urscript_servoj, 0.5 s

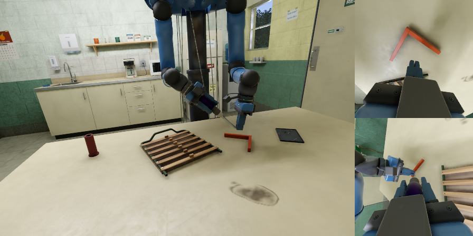R joints -7 4 96 47 -81 -19, 498 -3 195, 18 75 -63, 50 -62 -60, 39. L joints -8 10 84 9 -92 99, 492 125 87, 0 -15 -99, 100 0 0, 2. Torso joints 774. Base. Camera 1224 -130 412, -94 -4 -33, -2 100 -8
servoj([-0.1163, 0.0618, 1.6825, 0.8256, -1.4116, -0.3243]) # right
rq_move(148) # right
servoj([-0.1391, 0.1666, 1.4598, 0.1492, -1.6081, 1.7194]) # left
rq_move(251) # left
set_torso([0.774])
set_base([0.000, 0.000, 0.0000])

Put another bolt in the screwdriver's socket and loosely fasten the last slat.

servoj([-0.1243, 0.0601, 1.6895, 0.8069, -1.4075, -0.2173]) # right
rq_move(175) # right
servoj([-0.1395, 0.1634, 1.4680, 0.1520, -1.6112, 1.7205]) # left
rq_move(255) # left
set_base([0.000, 0.000, -0.0004])
